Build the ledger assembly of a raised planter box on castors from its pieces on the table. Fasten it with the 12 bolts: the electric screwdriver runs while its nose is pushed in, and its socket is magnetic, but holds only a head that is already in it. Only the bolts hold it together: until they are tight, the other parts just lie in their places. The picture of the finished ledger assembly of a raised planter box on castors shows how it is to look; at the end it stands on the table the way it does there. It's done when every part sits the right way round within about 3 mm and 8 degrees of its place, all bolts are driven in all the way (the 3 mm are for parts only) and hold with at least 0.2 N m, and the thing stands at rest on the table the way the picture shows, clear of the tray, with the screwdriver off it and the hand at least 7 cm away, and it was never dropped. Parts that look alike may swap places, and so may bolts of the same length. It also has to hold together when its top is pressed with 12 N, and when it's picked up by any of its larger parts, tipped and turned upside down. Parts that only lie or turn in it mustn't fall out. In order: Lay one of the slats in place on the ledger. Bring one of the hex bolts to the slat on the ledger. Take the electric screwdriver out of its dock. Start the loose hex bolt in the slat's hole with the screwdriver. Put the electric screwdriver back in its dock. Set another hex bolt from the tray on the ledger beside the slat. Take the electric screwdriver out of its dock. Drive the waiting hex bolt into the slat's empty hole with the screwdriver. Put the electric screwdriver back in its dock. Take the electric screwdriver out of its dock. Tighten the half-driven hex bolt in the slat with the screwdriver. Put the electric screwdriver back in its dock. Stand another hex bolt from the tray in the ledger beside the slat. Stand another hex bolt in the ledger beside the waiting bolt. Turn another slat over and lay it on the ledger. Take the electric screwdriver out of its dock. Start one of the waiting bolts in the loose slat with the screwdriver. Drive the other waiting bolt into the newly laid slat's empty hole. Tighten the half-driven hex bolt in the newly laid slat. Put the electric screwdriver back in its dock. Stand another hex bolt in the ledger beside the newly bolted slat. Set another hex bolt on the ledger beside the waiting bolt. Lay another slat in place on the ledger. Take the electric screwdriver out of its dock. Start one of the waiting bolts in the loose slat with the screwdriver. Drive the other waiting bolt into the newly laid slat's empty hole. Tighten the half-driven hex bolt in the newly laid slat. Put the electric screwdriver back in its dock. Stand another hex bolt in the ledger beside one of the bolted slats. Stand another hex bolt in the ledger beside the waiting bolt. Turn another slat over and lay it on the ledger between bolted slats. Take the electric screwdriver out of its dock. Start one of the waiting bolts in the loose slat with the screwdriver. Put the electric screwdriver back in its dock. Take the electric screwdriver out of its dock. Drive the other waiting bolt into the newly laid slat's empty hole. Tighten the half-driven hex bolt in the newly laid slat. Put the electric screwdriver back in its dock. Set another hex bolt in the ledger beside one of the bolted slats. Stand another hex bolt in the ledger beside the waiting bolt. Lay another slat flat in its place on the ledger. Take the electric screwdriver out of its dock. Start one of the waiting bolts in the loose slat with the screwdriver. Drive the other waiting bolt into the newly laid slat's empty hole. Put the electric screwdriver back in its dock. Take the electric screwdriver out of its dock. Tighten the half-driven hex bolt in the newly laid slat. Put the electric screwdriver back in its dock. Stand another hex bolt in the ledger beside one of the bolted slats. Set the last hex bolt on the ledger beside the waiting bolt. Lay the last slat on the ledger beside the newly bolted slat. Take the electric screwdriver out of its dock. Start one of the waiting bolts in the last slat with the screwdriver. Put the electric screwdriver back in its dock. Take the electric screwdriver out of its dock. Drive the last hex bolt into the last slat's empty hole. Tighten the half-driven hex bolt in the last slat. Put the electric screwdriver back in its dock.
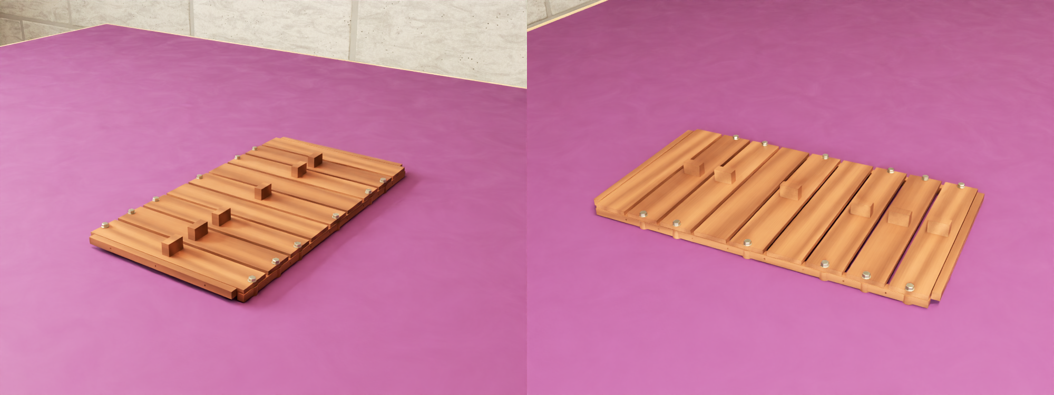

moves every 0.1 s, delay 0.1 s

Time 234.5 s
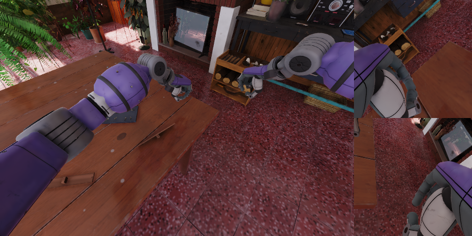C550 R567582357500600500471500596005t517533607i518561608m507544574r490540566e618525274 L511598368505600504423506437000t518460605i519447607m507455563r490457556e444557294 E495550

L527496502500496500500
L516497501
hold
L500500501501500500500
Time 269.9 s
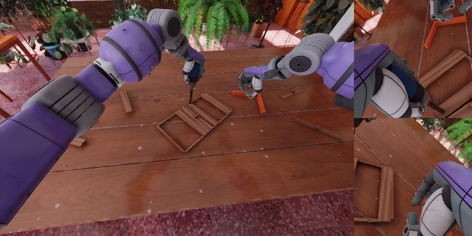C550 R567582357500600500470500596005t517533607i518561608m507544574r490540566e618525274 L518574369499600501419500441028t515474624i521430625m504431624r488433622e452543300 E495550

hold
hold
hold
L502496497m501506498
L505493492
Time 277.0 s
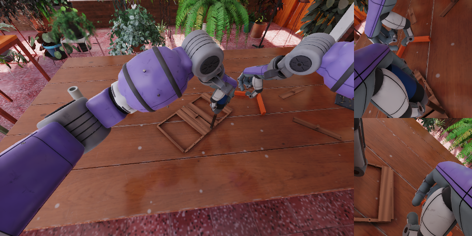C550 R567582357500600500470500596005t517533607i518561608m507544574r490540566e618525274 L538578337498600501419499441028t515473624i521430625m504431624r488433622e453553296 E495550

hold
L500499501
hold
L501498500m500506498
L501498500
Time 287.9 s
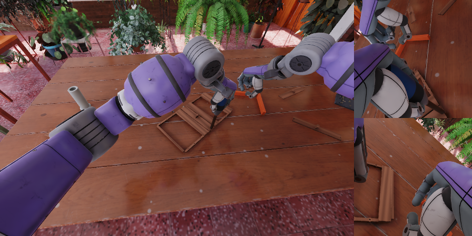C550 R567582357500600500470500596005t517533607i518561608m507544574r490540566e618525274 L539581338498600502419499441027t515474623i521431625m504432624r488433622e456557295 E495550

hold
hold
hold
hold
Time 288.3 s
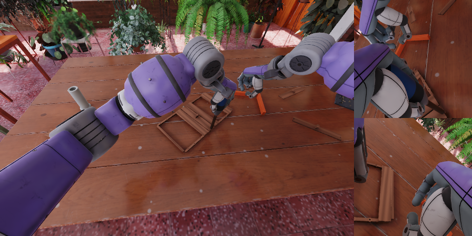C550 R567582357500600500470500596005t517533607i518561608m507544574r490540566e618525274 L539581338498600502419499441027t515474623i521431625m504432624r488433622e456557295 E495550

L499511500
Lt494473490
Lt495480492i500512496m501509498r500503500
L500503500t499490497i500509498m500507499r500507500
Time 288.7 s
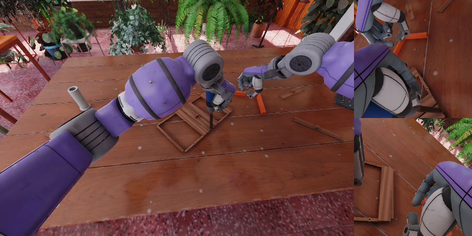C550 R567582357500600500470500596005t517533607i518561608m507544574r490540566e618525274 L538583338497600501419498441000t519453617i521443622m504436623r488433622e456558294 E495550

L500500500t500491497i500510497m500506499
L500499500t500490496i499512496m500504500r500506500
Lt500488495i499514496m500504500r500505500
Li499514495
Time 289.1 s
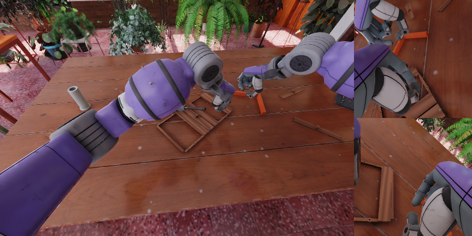C550 R567582357500600500470500596005t517533607i518561608m507544574r490540566e618525274 L538584338497600501419498441000t518451618i521442623m504443622r488440622e456559294 E495550

Lt501487494i499515494m500504499r500503500
Lt501486493i499516493m500504499r500503500
Lr500503500
Lt501486493i500517494
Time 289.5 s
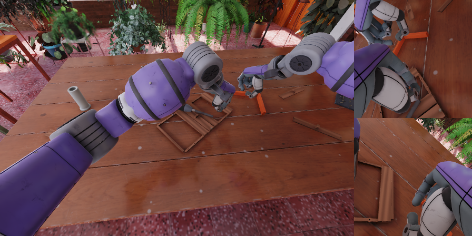C550 R567582357500600500470500596005t517533607i518561608m507544574r490540566e618525274 L538584338497600501419498441000t517449618i520443624m504447622r488444622e456559294 E495550

Lr500502500
Lt501486493i499518493m501502500
Lt501485492i498518492m501503499r500502500
Lt502484492i498518492m500503499
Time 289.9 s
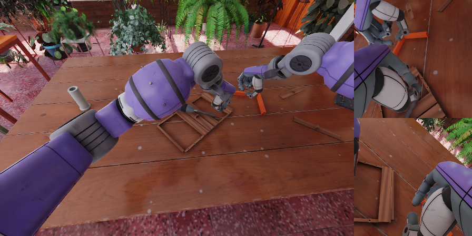C550 R567582357500600500470500596005t517533607i518561608m507544574r490540566e618525274 L538584338497600501419498441000t517449619i522443625m504449622r488447622e456559294 E495550

hold
hold
Li499519492r500501500
Lt502484491
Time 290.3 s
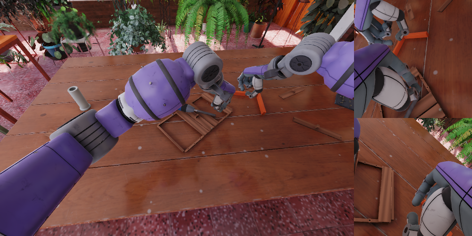C550 R567582357500600500470500596005t517533607i518561608m507544574r490540566e618525274 L538584338497600501419498441000t517449619i521443625m504450622r488448622e456559294 E495550

Lm501502499
Lm501503499
hold
hold
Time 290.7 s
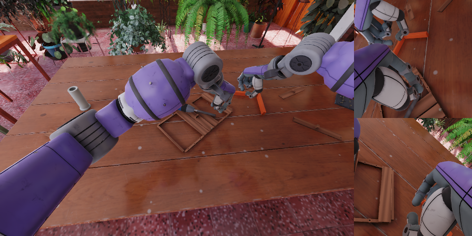C550 R567582357500600500470500596005t517533607i518561608m507544574r490540566e618525274 L538584338497600501419498441000t516448619i525446625m505450622r488449622e456559294 E495550

Lt502485492
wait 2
Li495517493
Lt502484491
Li496518492
hold
Li497519491
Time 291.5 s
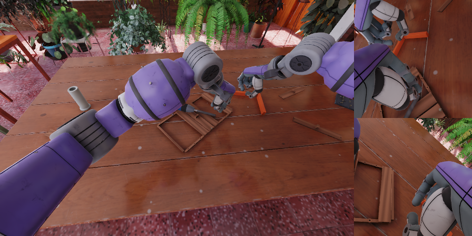C550 R567582357500600500470500596005t517533607i518561608m507544574r490540566e618525274 L538584338497600501419498441000t516448619i522444626m505450622r488449622e456559294 E495550

Li494514494m500504499
Lt503486492
Li497513493
Lt504486492i497514493
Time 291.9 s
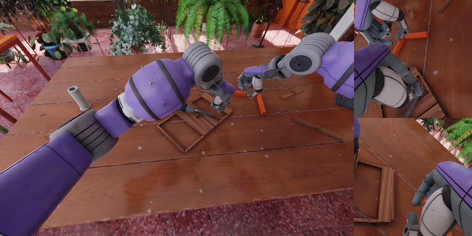C550 R567582357500600500470500596005t517533607i518561608m507544574r490540566e618525274 L538584338497600501419498441000t515445618i523450624m504449623r488449622e456559294 E495550

hold
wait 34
L498500502500498500500t504491495i499511495m501504498r500499500
L495501505500496500500t503502501i499504498m501500500r500497500
L491502508500495500500t501519506i500492501m500491502r500492499
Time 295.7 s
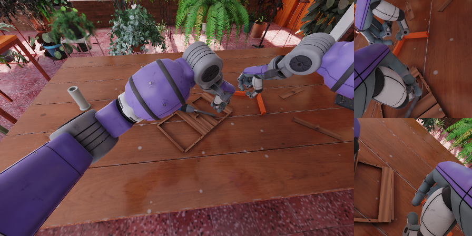C550 R567582357500600500470500596005t517533607i518561608m507544574r490540566e618525274 L538584338497600501420498440000t514445618i521449624m504449623r488449622e456559294 E495550

L488503510500493500500t501522506i500490501r500492500
L487503512500492499500t501522506m500491502r500492500
L486503513500491499500t500521507m500493503r500497500
L483503515500489500500t500512503i499495501m500494501r500495500
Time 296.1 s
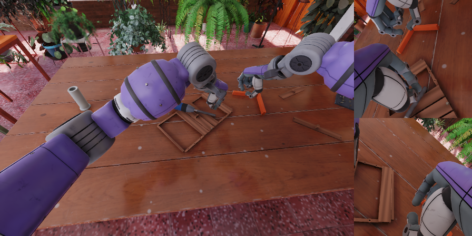C550 R567582357500600500470500596005t517533607i518561608m507544574r490540566e618525274 L534585342497600501425499434000t515450619i522443625m504446623r488441621e453559293 E495550

L478505519500487500500t500511500i499491500m500490500r500491500
L474506522500484499500t500514500i499486500m500485500r500486500
L471506525500482499500t500516500i500485500m500484500r500485500
L470506526500482499500
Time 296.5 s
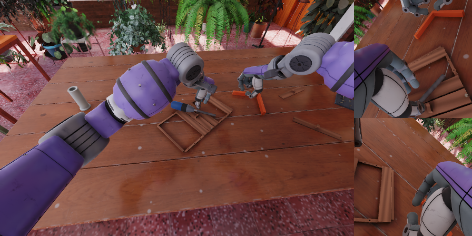C550 R567582357500600500470500596005t517533607i518561608m507544574r490540566e618525274 L524587350499600500441499420028t515474624i521431625m504431625r488431621e450560293 E495550

L471506525500483499500i500495500
L476506520501486500500
L483504514501489500500
L490502509500493500500
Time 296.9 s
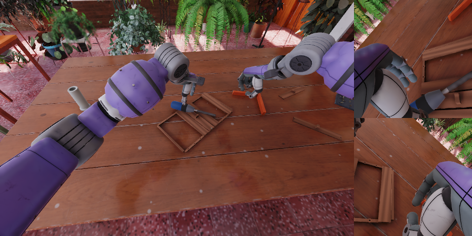C550 R567582357500600500470500596005t517533607i518561608m507544574r490540566e618525274 L512589360500600500462500408050t515485625i521421625m504421625r488421621e447561292 E495550

hold
hold
hold
hold
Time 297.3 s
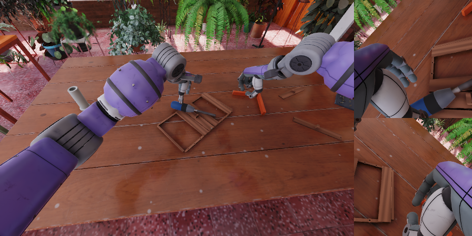C550 R567582357500600500471500596005t517533607i518561608m507544574r490540566e618525274 L510590363500600500468500405050t515486625i521421625m504420625r488421621e447561292 E495550

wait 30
L500501500
L499506501
L499514502500501499500
L499518502500502499500
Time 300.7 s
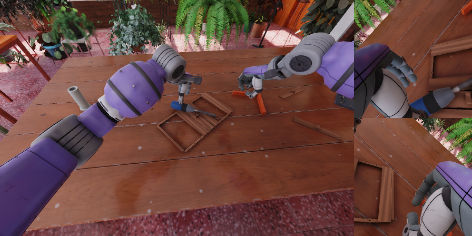C550 R567582357500600500470500596005t517533607i518561608m507544574r490540566e618525274 L510591363500600500467500405050t515486625i521421625m504420625r488421621e447561292 E495550

L499520502500502499500
L499518502
L500515503501501500500e498503498
L500510502500501500500
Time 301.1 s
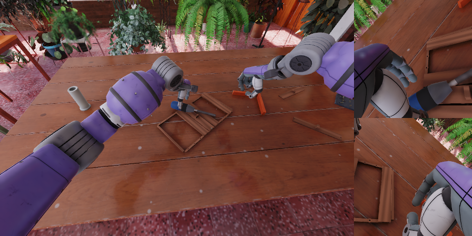C550 R567582357500600500470500596005t517533607i518561608m507544574r490540566e618525274 L509599364502600500465500406050t515486625i521421625m504420625r488421621e447564290 E495550

hold
hold
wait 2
L500501500
L501503500
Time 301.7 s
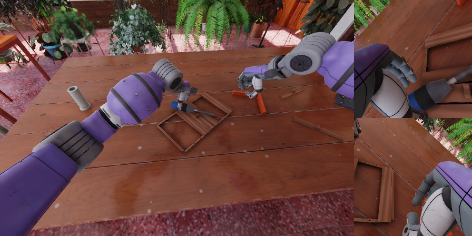C550 R567582357500600500470500596005t517533607i518561608m507544574r490540566e618525274 L509601364502600500465500406050t515486625i521421625m504420625r488421621e446564290 E495550

L501506499
L501506499
L500506499
L501505500
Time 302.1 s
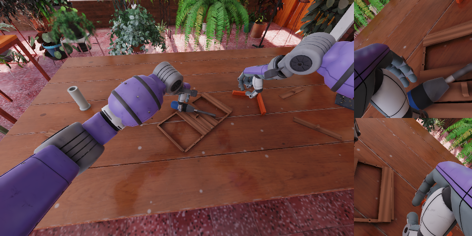C550 R567582357500600500470500596005t517533607i518561608m507544574r490540566e618525274 L510603364502600500465500406050t515486625i521421625m504420625r488421621e447565290 E495550

L500505500
L501506500501501500500
L500506500
L500505500
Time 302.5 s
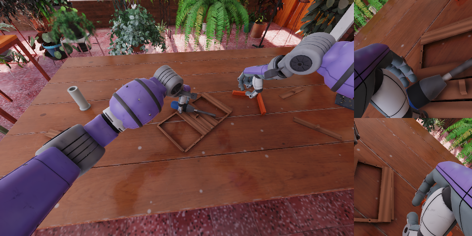C550 R567582357500600500470500596005t517533607i518561608m507544574r490540566e618525274 L510606364501600500464501407050t515486625i521421625m504420625r488421621e447566289 E495550

L500504500
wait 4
Lt500497500i500502500m500502500r500502500
Lt500495500m500501500r500503500
L500500500499499499500t501489498i500505499m500503499r500506500
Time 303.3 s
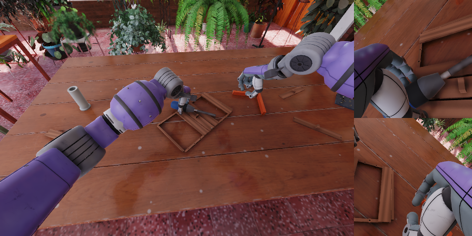C550 R567582357500600500470500596005t517533607i518561608m507544574r490540566e618525274 L510607364501600500464501407050t515486625i521421625m504420625r488421621e447566289 E495550

Lt502477495i500512498m500506499
L500500500500500500500t503466489i499520496m500511498r500504500
Lt503465486i499520495m500511497r500503500
Lt503471490i499519496m500509498r500506499
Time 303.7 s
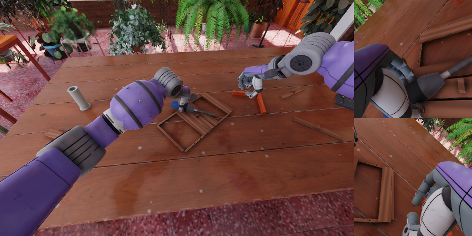C550 R567582357500600500470500596005t517533607i518561608m507544574r490540566e618525274 L510607364502600499464500407032t516474623i521427625m504426625r488426622e447566289 E495550

Lt503473491i500518496
Lt504466486i500522494m501510498r500507498
Lt504464485
Lt504463484i499522493m501511497r500505499
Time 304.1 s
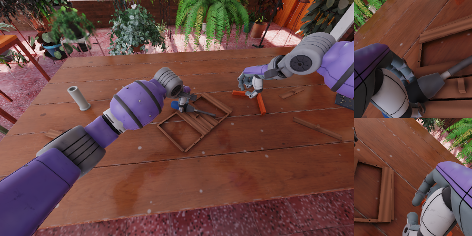C550 R567582357500600500470500596005t517533607i518561608m507544574r490540566e618525274 L510607364502600500464500407031t516474624i521429625m504428625r487428621e447566289 E495550

Lt503464486i499521494
Lt503466486m500510497
Lt503467488i499519495m500509498
Lt503469489i499518495m500508498r501504499
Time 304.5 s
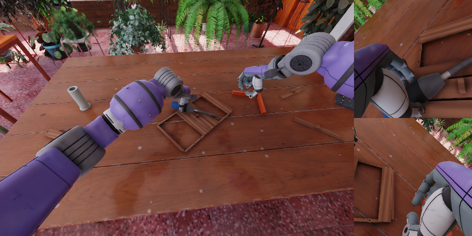C550 R567582357500600500470500596005t517533607i518561608m507544574r490540566e618525274 L510607364502600500464501407031t516474624i521429625m504428625r487428621e447566289 E495550

Lt502471490i499517496
Lt502473491i500516496m500507498r500503500
L500499500i500515496
L499495500t502474491
L500492500
L501490500t501473491r501504499
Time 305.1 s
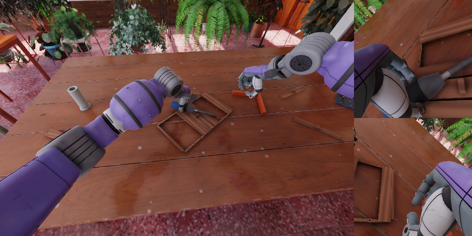C550 R567582357500600500470500596005t517533607i518561608m507544574r490540566e618525274 L510606364502600500464500407031t516475624i521429625m504428625r487428622e447566289 E495550

L501488500t501472490i500516496
L500487501t502471490i499517496
L499483501
L500477500
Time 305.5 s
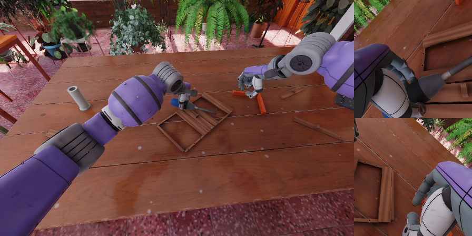C550 R567582357500600500470500596005t517533607i518561608m507544574r490540566e618525274 L510602364502600500464501407031t516474624i521429625m504428625r488429622e447565290 E495550

L500471500t501472490
L500468500t500474491
L499466501i500517495
L500466500r500503499
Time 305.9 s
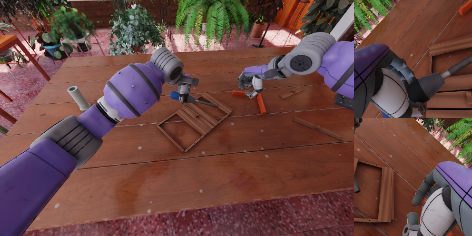C550 R567582357500600500470500596005t517533607i518561608m507544574r490540566e618525274 L510593364502600500464501407031t517474624i520428626m504428625r488429622e446561292 E495550

L501471500t500475492i500516496
L501474499t500474491e500485507
L501483499r500502500
hold
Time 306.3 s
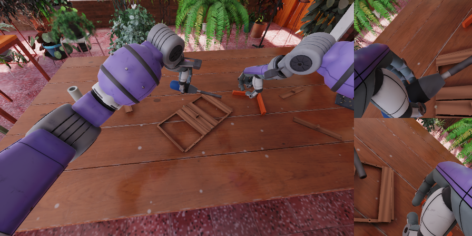C550 R567582357500600500471500596005t517533607i518561608m507544574r490540566e618525274 L510578364502600500464501407031t516474624i520428625m504428625r488429621e446555295 E495550

L500498500i500516496
Lr500503499
hold
hold
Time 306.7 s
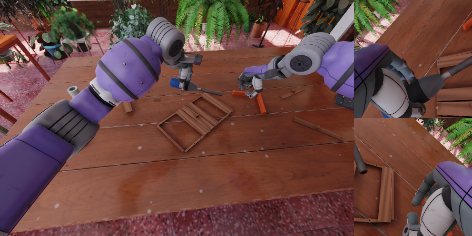C550 R567582357500600500470500596005t517533607i518561608m507544574r490540566e618525274 L510577364502600500464500407031t516474624i521428625m504428625r488428622e446554295 E495550

Lt500474491
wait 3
Lr500502500
hold
hold
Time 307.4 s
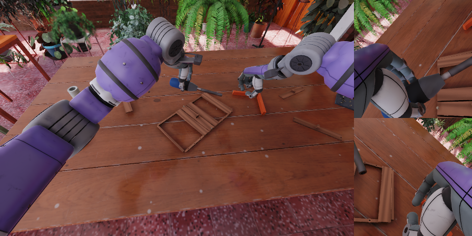C550 R567582357500600500470500596005t517533607i518561608m507544574r490540566e618525274 L510577364502600500464500407031t516474624i521428625m504428625r487428622e446554295 E495550

Lr500503500
L500498500
L497492500501500501500
L492485500502501503500r501504499
